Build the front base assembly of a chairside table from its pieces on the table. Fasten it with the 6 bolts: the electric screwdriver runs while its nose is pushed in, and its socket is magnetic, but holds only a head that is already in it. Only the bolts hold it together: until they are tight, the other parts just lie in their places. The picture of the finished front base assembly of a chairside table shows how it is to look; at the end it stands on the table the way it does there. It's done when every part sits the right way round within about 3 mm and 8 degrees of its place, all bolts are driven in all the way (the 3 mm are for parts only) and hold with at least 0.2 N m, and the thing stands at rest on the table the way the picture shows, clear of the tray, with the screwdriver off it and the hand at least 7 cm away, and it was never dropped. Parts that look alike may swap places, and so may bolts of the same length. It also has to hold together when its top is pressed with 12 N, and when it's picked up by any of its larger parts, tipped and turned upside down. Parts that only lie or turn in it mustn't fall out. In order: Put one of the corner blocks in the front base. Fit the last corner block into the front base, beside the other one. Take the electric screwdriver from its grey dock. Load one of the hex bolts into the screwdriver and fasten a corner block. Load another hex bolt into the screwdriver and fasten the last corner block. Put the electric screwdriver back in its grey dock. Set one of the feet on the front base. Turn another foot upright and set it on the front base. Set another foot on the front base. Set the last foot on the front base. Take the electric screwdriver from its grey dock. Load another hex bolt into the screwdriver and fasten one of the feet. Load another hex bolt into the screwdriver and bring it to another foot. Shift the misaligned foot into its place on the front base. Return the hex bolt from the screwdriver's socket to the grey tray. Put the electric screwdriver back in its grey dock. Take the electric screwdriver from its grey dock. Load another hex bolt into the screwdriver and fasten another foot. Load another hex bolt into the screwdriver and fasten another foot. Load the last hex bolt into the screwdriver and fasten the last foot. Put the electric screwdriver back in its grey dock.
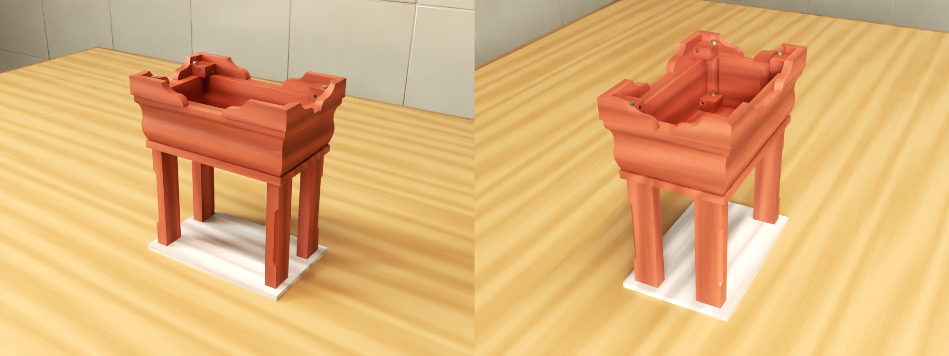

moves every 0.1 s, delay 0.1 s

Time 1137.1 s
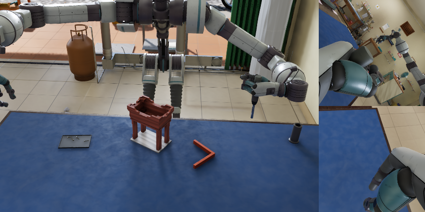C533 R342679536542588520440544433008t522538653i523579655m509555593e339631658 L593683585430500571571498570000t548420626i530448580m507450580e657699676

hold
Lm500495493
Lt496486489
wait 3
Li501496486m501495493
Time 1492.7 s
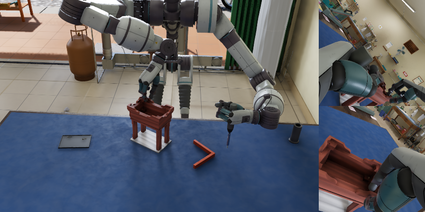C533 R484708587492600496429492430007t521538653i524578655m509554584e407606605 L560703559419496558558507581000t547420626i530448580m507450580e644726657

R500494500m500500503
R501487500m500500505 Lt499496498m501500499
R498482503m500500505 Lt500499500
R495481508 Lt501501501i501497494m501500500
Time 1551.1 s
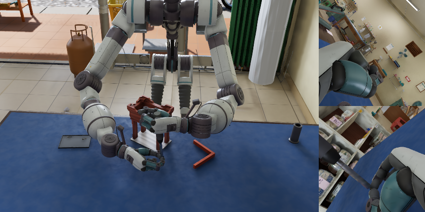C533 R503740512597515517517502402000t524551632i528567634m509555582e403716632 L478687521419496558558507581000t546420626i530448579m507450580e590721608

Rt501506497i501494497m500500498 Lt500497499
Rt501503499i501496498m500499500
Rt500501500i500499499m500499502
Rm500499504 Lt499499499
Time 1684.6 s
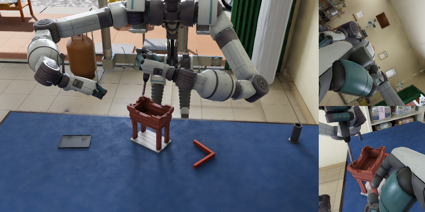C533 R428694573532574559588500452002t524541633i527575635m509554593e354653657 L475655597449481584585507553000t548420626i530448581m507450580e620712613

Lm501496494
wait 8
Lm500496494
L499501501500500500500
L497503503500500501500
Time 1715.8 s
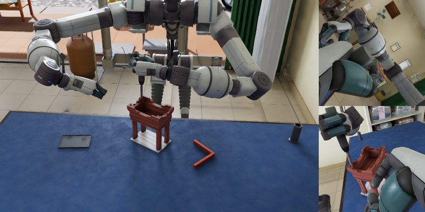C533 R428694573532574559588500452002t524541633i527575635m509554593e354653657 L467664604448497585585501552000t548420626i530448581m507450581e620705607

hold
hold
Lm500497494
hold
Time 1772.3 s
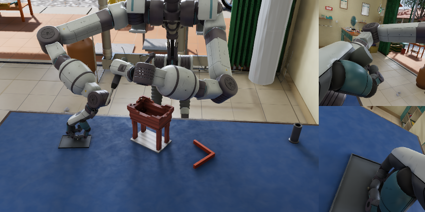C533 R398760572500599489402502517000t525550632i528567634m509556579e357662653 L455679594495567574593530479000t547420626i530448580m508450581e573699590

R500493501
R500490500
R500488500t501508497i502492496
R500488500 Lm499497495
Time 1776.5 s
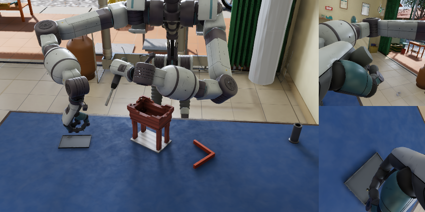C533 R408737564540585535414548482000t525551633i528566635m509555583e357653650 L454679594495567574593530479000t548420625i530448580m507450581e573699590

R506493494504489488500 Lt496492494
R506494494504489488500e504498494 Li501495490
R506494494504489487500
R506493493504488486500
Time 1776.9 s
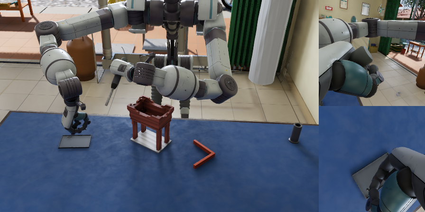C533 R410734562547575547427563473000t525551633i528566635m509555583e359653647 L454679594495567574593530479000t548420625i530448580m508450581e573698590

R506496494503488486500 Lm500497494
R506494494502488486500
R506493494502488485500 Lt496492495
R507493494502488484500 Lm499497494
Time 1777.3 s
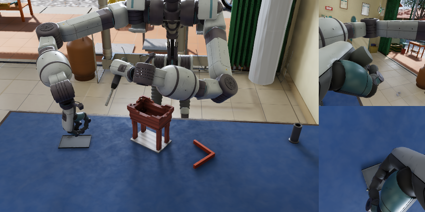C533 R413731560552563558447577464000t525551633i528566635m509555583e361655644 L454679594495567574593530479000t548420625i530448580m508450580e573698590

R507494494501488484500
R507494495500488484500
R507493495499488484500
R506493494499489484500e506505491
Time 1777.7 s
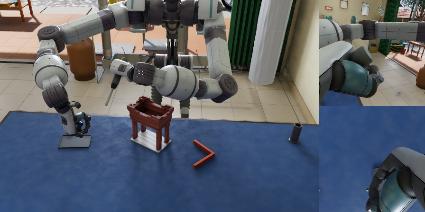C533 R416728558553550568472586458000t525551633i528566634m509555583e364658641 L454679594495567574593530479000t548420626i530448580m507450580e573698590

R506494494499489484500
R507494494498489484500
R507494494497489484500 Lm500496495
R507493494497490484500
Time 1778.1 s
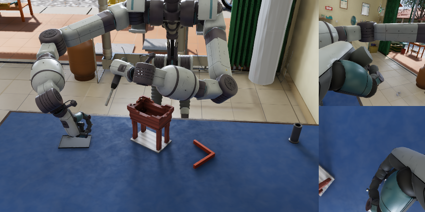C533 R418725555552541575500588453000t525551633i528566634m509555583e367661637 L454679594495567574593530479000t548420626i530448580m507450580e573698590

R507493495496490484500
R507493495496491483500
R508493494495491483500
R508493495495491483500 Lm501497495
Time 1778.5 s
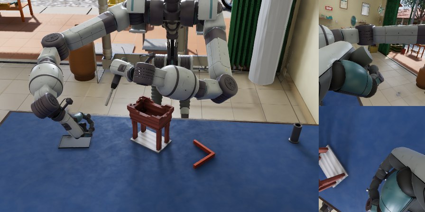C533 R421721553549534580526582449000t525551633i528566634m509555583e370666633 L454679594495567574593530479000t548420626i530448580m507450581e573698590

R508492495494491483500e509507491
R509491495494492483500
R508491494494492483500 Lm500497494
R508492494493493483500 Li501494490
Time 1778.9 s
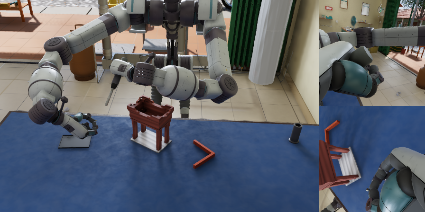C533 R424718551546530583551568447000t525551633i528566634m509555583e374669630 L454679594495567574593530479000t548420626i530448580m508450581e573698590

R508491494493493483500
R508490494492494484500
R510490494492494483500
R509489494492495483500
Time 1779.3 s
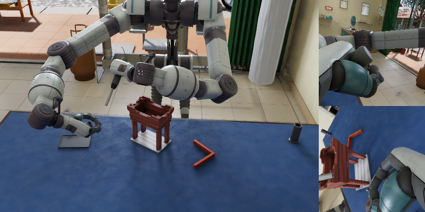C533 R428714549545530584569548446000t525551633i528566634m509555583e378674627 L454679594495567574593530479000t548420626i530448580m508450581e573698590

R510489493491495483500
R510488493491496483500e510507493
R511487493491496484500
R512487493491497485500t502504498
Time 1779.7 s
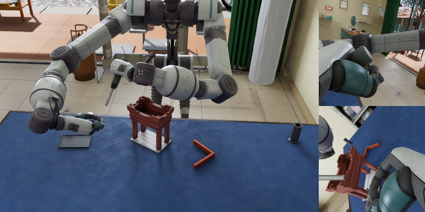C533 R432709546546530583581522446000t525551633i528566634m509555583e382677624 L454679594495567574593530479000t548420626i530448580m508450581e573699590

R511488493492498487500 Lm499497494
R507493496496499492500
R503498499499500497500
R500500501
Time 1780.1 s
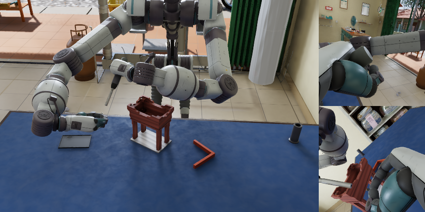C533 R435705543549531582585505447000t525551633i528566634m509555583e385679622 L455679594495567574593530479000t548420626i530448580m507450580e573699590

Lm500497495
hold
hold
Rt501503499
hold
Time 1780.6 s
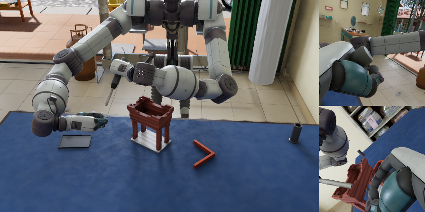C533 R435705543549531581585505447000t525551633i528566634m509555583e385679622 L454679594495567574593530479000t548420626i530448580m507450580e573699590

hold
Rt500502499i500498499m500500501 Lm501497495
Rm500499502
hold
Rm500500502
hold
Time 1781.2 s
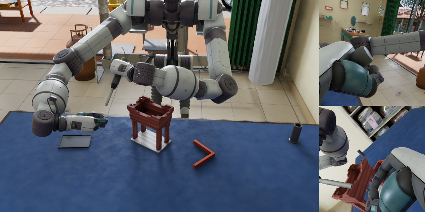C533 R435705543549531581585505447000t525551633i528566635m509554585e385679622 L454679594495567574593530479000t548420626i530448580m508450581e573699590

hold
Lm500497495
hold
hold
hold
hold
Li501495490m499497494
hold
hold
hold
hold
Lm500497495
hold
hold
hold
hold
Lm501497495
hold
hold
hold
hold
Lm500497495
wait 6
Lm499497495
hold
hold
hold
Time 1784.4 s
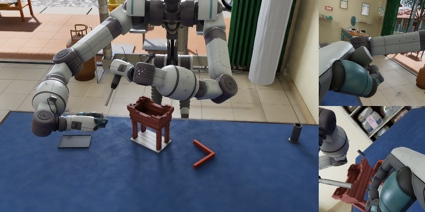C533 R435705543549531581585505447000t525551633i528566635m509555586e385679622 L454679594495567574593530479000t548420626i530448580m507450581e573699590

hold
hold
Lm500497495
Li502495490
Lt496491494
Lm501498495
hold
hold
hold
hold
Li501494490m500497494
hold
hold
hold
Lm499497494
hold
hold
Lm500497495
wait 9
Li501495490
hold
hold
hold
hold
hold
hold
Lm501497495
hold
hold
hold
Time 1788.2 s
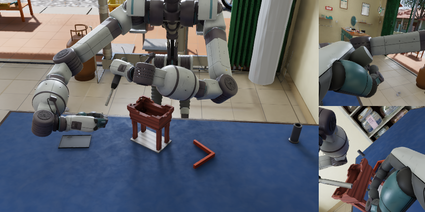C533 R435705543549531581585505447000t525551633i528566635m509555586e385679622 L454679594495567574593530479000t547420625i530448580m507450581e573699590

hold
Lm500497495
hold
Lt495492493
hold
Lm499497495
Lt496492494
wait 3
L500500499499501500500
R499499499 L502503492498505498500m500496495
L505506484498511495500
R499499499 L506507480498514494500e479475488
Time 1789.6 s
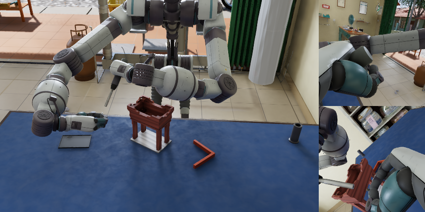C533 R435705543549531581585505447000t525551633i528566635m509555586e385679622 L456680591502568574592527472000t547420625i530448580m507450581e570696588

L504507481498513494500e482472487
L503503488498508496500
R500500500
L501499500t496492495m501497494
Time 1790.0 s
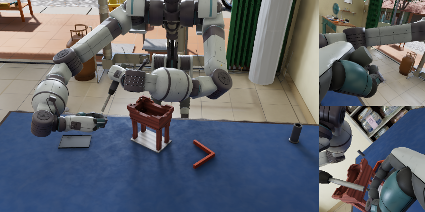C533 R435705543549531581585505447000t525551633i528566635m509555586e385679622 L458682586515567572590522461000t547420625i530448580m507450581e565689585

hold
hold
R500500500
hold
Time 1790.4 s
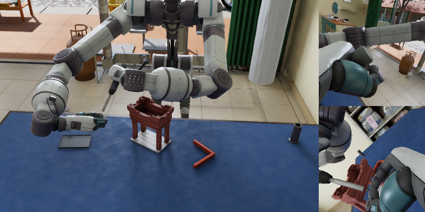C533 R435705543549531581585505447000t525551633i528566635m509555586e385679622 L458682586515568572590521461000t547420626i530448580m508450580e565689585

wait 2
Lm500497495
Rt500501499
hold
Rt500502499i501497498
hold
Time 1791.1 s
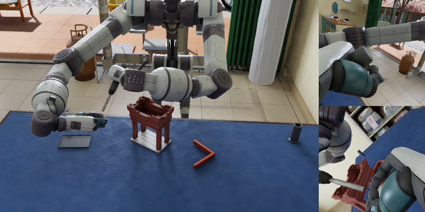C533 R435705543549531581585505447000t525550633i528566634m509555586e385679622 L458682586515568572590521461000t547420626i530448580m508450581e565689585

Lm499497494
Ri500497498m500500499
hold
hold
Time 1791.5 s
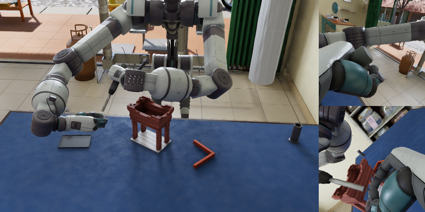C533 R435705543549531581585505447000t525550633i528566634m509555586e385679622 L458682586515568572590521461000t547420626i530448580m507450580e565689585

Lm500497495
Rm500500501
hold
hold
hold
Lt497491494m501497495
hold
hold
hold
hold
Lm500497495
hold
hold
hold
hold
Lt496492493
hold
Lm499498495
Lt496492494
hold
hold
hold
Li501494490m500497495
hold
Lt496492495
hold
Lm501497495
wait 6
Lm500498494
hold
hold
hold
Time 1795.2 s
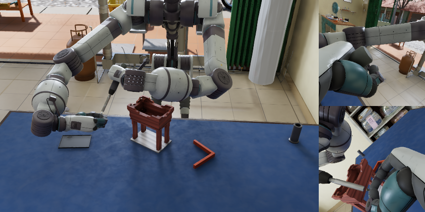C533 R435705543549531581585505447000t525550633i528566634m509555586e385679622 L458682586515568572590521461000t548420626i530448580m507450580e565689585

Lm500497495
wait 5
Lm499497495
hold
hold
Li502495490m500497495
R499498501501500501500
R499497501502500501500
R499497501
R500498501
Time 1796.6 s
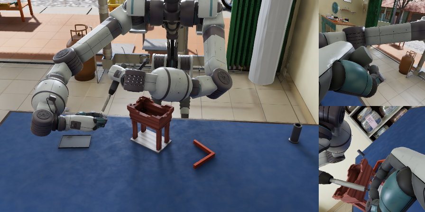C533 R435704543549530582585507447000t525550633i528566634m509555586e385679622 L458682586515568572590521461000t548420626i530448580m507450581e565689585

R501498501 Lm500497495
hold
R501499501
hold
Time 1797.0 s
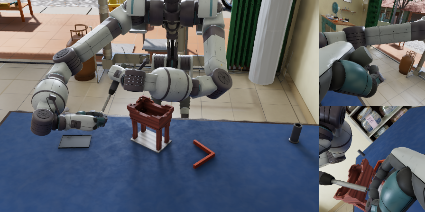C533 R435704543549530582585507447000t525550633i528566634m509555586e385679622 L458682586515568572590521461000t548420626i530448580m507450581e565689585

R500500502 Lt496492494i501494490
R501501502
hold
R502501501499500501500 Lm501497495
R501500501496500504500
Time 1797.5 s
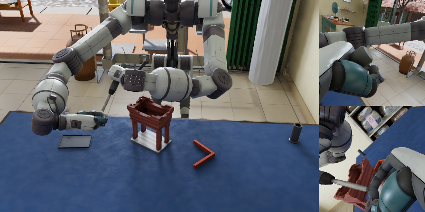C533 R435704544549530582585507447000t525550633i528566634m509555586e384679623 L458682586515568572590521461000t548420626i530448580m507450581e565689585

R500499501493500506500
R500497500491501507500
R500497500490501507500
R499496499489501508500e488487508 Lm500498495
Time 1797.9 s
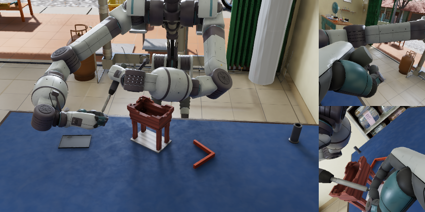C533 R435704544546542578584509446000t525550633i528566634m509555586e380676625 L458682586515568572590521461000t548420626i530448580m508450581e565689585

R499496499490500508500
R499496499491500507500
R500498500492501506500 Lm499497495
R500498499494501504500
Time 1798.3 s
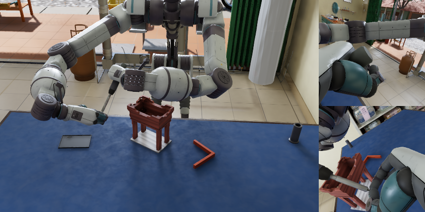C533 R435704543541556572583511445000t525550633i528566634m509555586e377672628 L458682586515568572590522461000t548420626i530448580m508450581e565688585

R499497500496500502500
hold
hold
hold
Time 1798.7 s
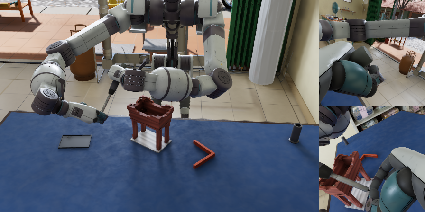C533 R435703543540561569582510444000t525550633i528566634m509555586e376671629 L458682586515568572590522461000t548420626i530448580m507450581e565688585

Lm500498495
hold
hold
Lm501498495
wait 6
Lm500498495
hold
hold
hold
hold
Lm499497495
Lt496492493
hold
hold
Lt496492494
Lm500498495
hold
Lt496492495
hold
Lm501497495
hold
hold
hold
hold
hold
R500501500t500501499i500498499
Rt500501500i500499500 Lm500498495
R500500500t500499500i500501500
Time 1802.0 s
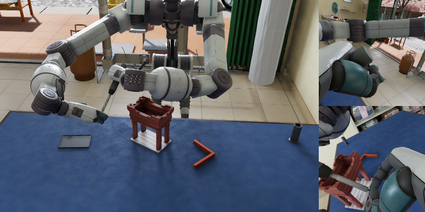C533 R435703543540561569582510444000t525550633i528566635m509555586e376671629 L458682586515568572590521461000t548420626i530448580m508450581e565688585

hold
Rt500498500i500502500
Rt500498500
Rt500496500i499505500
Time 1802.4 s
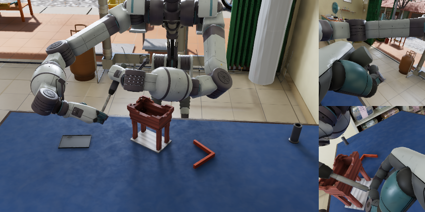C533 R435703543540561569582510444000t525549633i528568635m509555586e376671629 L458682586515568572590521461000t548420626i530448580m508450581e565688585

Rt500494500i499507500m500500503 Lm499497495
Rm500500505
Rt500496500
Rm500500503
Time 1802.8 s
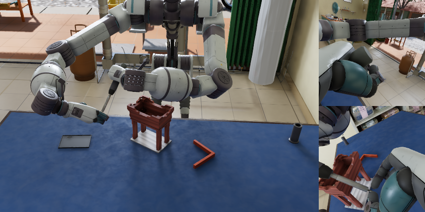C533 R434703543540561569582510444001t525543633i527574635m509555591e376671629 L458682586515568572590521461000t548420626i530448580m507450581e565688585

hold
R499499499m499500502
R497497496 Lm500498495
R495495492m500500501
R494494489
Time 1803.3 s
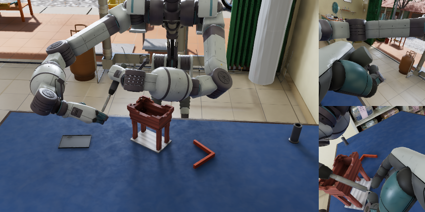C533 R433702541540561569582510444002t525542633i527575635m508555593e377670627 L458682586515568572590521461000t548420626i530448580m507450581e565688585

R494495490 L503496499500498500500m501497495
L509489496502493498500
R502498502499502501500 L515483493504487495500
R509495511497505501500e482497519 L518479491507480493500e542499500
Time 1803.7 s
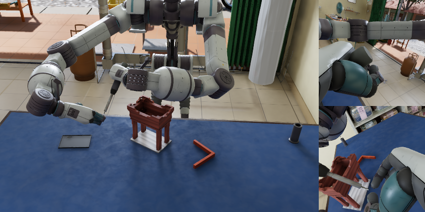C533 R432701539540561568582510443002t524542633i527575635m509555593e378670626 L460679585511565575594519470000t548420626i530448580m508450581e570688585

R516491520494508502500 L519479490510476492500
R521488527491513503500 L519481489512474493500
R524485530489516502500 L518483490514474494500
R523486530489516501500 L517484490515474494500m500497495e550506513
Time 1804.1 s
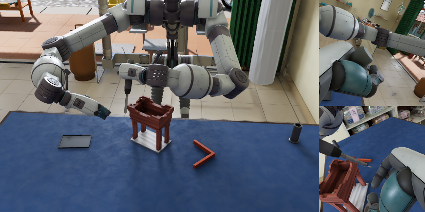C533 R440697547547570554571506430002t525542633i527575635m509555593e365668642 L467671581489551585599510507000t548420626i530448580m508450581e589690587

R520489526491513501500 L517485490516475495500
R516491520494509501500 L518484488517476496500
R513495514496506500500 L519485488517477498500m499497495
R507498507 L521484487516479499500e543499517
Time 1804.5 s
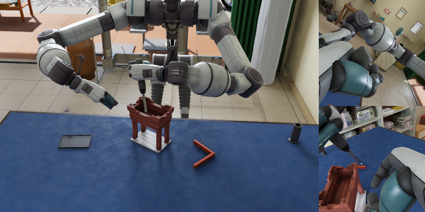C533 R448693555552576540561501421002t525542633i527575635m509555593e357665655 L472663576462532587591498541000t548420626i530448580m508450580e608691593

L519490489512484500500
L512501493507492500500
L505510497
L500508499
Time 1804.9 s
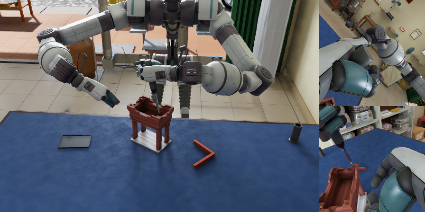C533 R448693556552575540560500420002t525542633i527575635m509555593e356665656 L477662573450521584585492553000t547420626i530448580m507450580e617693598

L500503499m500498495
Lt496492495
hold
hold
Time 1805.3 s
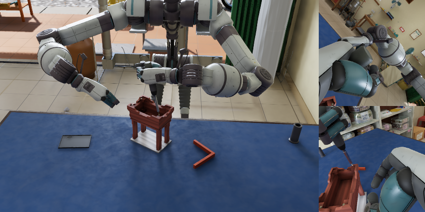C533 R448693556553575540560500420002t525542633i527575635m509555593e356665656 L477663573450521584585492552000t548420626i530448580m507450580e617693598

hold
Lm501498495
hold
hold
hold
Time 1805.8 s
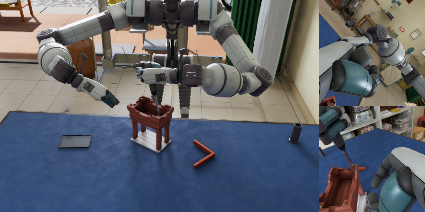C533 R448693556553575540560500420002t525542633i527575635m509555593e356665656 L477663573450521584585492552000t548420626i530448580m508450580e617693598

Lt496491494
hold
hold
Lm500498495
hold
hold
Lm499497495
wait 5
Lm500498495
Lt496492493
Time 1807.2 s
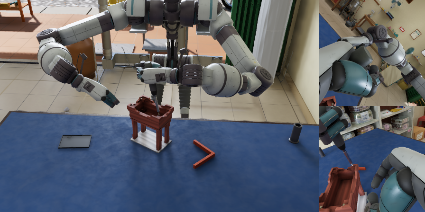C533 R448693556553575540560500420002t525542633i527575635m509555593e356665656 L477663573450521584585492552000t548420626i530448580m507450580e617693598

hold
hold
Lt496492494m501498496
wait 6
Lm500497495
Lt496492495
hold
Lm499498495
hold
hold
hold
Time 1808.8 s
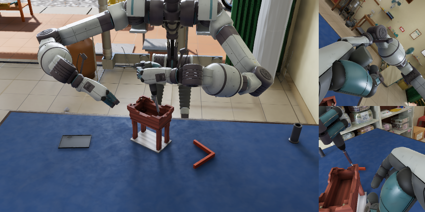C533 R448693556553575540560500420002t525542633i527575635m509555593e356665656 L477663573450521584585492552000t548420626i530448580m507450580e617693598

hold
hold
Lm500497496
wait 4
Lm501498495
Lt496492494
hold
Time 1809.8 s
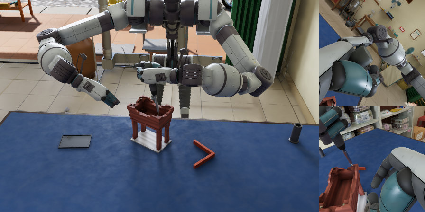C533 R448693556553575540560500420002t525542633i527575635m509555593e356665656 L477663573450521584585492552000t548420626i530448580m508450581e617693598

hold
hold
Lm500498495
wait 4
Lm499498495
hold
hold
hold
